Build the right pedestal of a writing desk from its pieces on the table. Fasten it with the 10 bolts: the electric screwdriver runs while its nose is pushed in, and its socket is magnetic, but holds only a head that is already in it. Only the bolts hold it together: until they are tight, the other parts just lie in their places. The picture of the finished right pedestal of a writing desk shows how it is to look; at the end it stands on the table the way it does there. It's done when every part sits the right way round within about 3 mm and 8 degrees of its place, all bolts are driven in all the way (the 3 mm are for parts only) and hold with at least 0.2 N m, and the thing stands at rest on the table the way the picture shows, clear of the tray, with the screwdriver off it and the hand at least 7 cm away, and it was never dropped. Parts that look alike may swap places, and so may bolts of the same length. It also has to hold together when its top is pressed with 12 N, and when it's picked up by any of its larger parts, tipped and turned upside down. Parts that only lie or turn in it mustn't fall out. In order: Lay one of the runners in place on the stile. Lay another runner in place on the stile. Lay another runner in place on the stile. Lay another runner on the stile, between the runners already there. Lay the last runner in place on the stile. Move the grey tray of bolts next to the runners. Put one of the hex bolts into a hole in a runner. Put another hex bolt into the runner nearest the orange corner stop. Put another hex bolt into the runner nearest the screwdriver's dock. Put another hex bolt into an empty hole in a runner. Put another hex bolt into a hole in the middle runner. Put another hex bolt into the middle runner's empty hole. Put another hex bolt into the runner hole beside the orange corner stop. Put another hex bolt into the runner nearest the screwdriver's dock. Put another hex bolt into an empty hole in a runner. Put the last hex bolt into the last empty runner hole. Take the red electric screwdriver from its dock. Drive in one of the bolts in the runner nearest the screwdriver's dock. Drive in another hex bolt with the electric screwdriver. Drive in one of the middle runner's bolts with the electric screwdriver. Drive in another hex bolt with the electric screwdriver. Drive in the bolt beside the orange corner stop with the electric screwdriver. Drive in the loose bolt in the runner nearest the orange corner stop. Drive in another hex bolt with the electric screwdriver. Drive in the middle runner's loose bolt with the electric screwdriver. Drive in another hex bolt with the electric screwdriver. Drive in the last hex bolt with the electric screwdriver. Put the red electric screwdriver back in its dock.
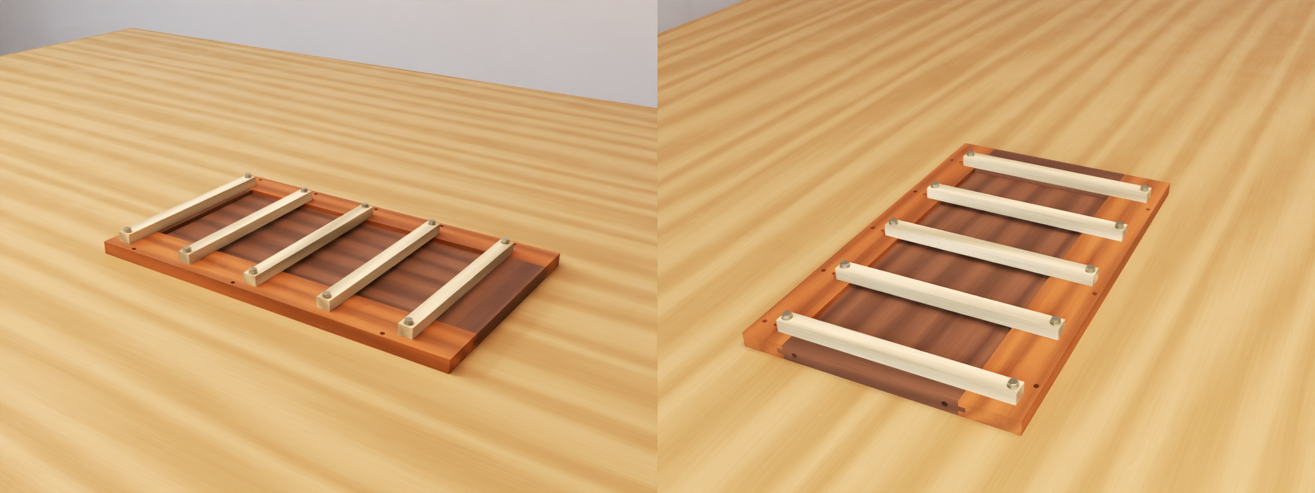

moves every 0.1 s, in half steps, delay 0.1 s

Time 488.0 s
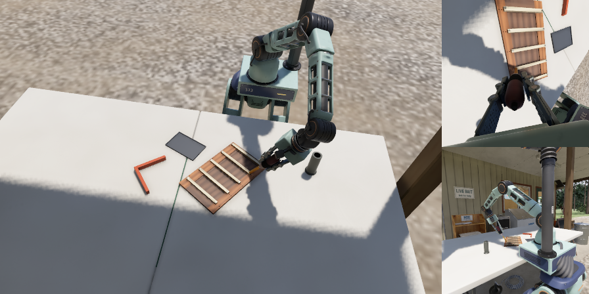C548 R554724431462589527430454554030e585627493

R502480505499500497500
R500478511496500494500
R497478520490500487500
R497480531486500482500
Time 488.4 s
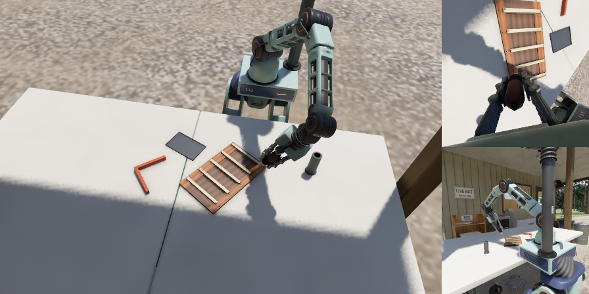C548 R554720432464590525429456555030e584624495

R496482537483500478500
R494484538483500478500
R494488538483502478500
R494490538483502476500
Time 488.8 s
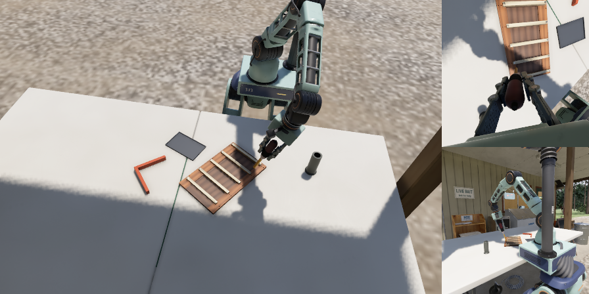C548 R553717439478597513423475559030e577611509

R494492536485500479500
R493496536484500481500
R494502528489500485500
R497506520494500489500
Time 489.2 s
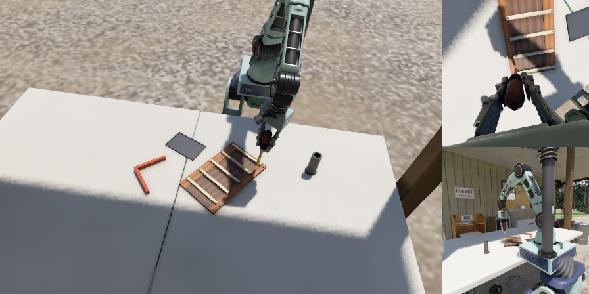C548 R551716447494600500421495561030e569602522

R499508508498500495500
R499506504
hold
R500500500
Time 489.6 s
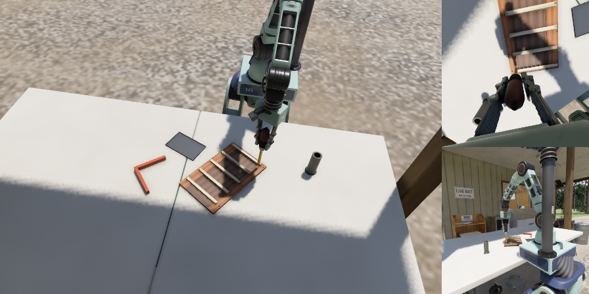C548 R551718450499600497421501561030e567601525

hold
hold
hold
hold
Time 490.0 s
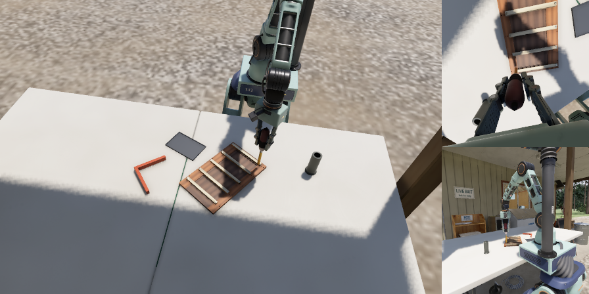C548 R551718450499600497421501561030e567601525

hold
hold
hold
hold
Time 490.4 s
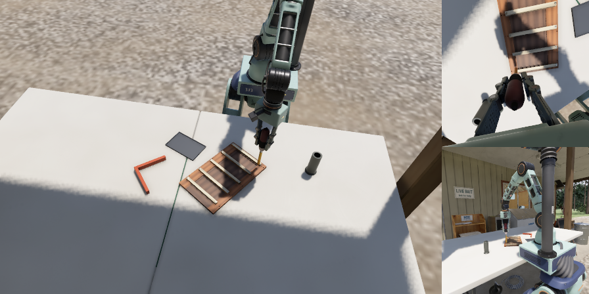C548 R551718450499600497421501561030e567601525

hold
hold
hold
hold
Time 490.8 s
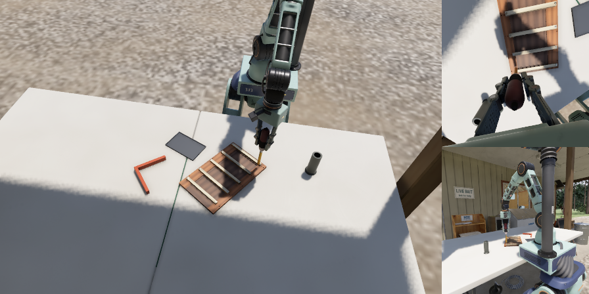C548 R551718450499600497421501561030e567601525

hold
R501500503
R504500506
R508500507
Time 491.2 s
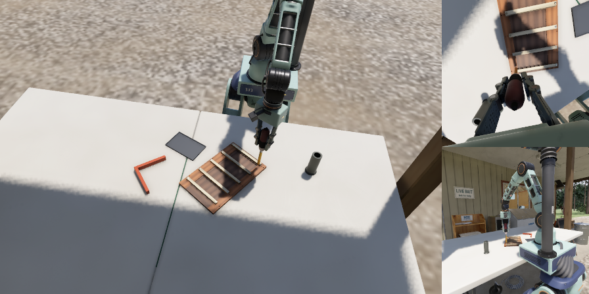C548 R551718450499600497421501561030e567601525

R512498509
R510500508
R506502507
R502502505
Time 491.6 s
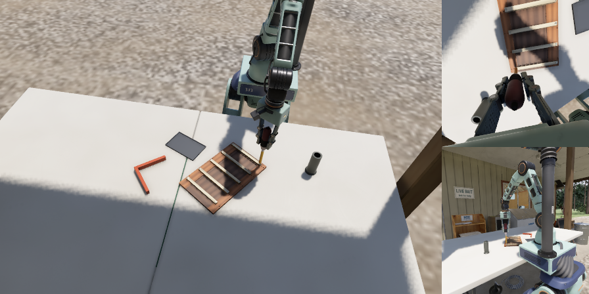C548 R553718452499600497421501561030e568600526

R501502503
R502504501
R501506498
R500506500
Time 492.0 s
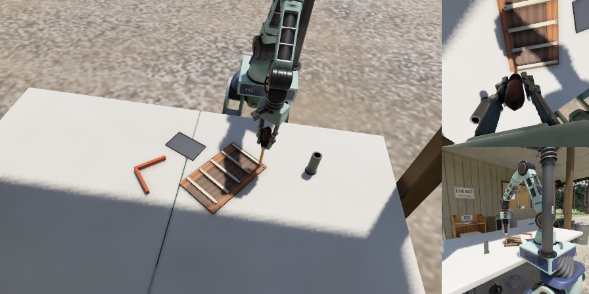C548 R553719453499600497421501561030e568600526

R500510500
R500510500
R500510500
R499510502
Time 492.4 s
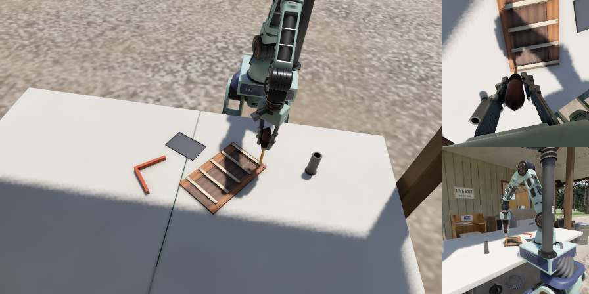C548 R553720452499600497421501561030e568601526

R500508500
R500508500
R500510500
hold
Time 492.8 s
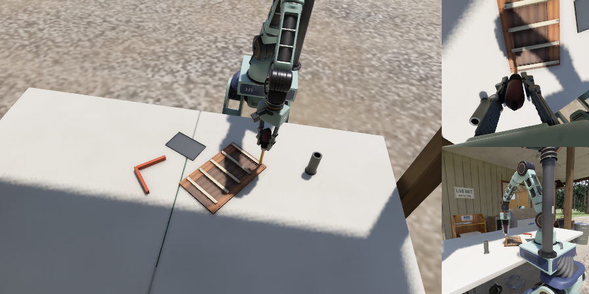C548 R553721452499600497421501561030e568601525

hold
hold
hold
hold
